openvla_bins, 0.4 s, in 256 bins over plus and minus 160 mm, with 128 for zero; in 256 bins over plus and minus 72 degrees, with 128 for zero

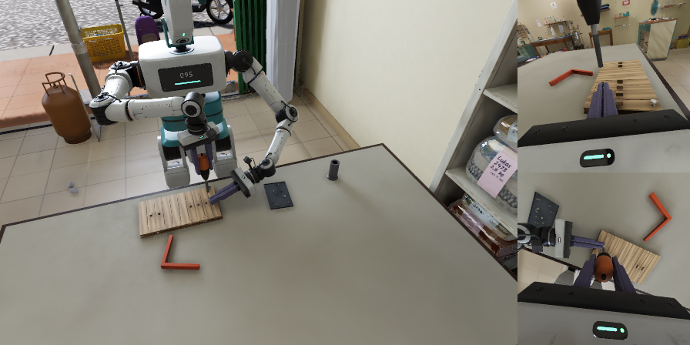R -196 -15 1188, 2 75 66, -84 37 -39, 38. L -183 110 1305, -85 50 -18, -48 -58 66, 2. Base. Camera 1761, -2 -75 -66

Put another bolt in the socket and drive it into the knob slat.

128 146 142 128 128 128 55 128 128 128 128 128 128 0 128 128 128
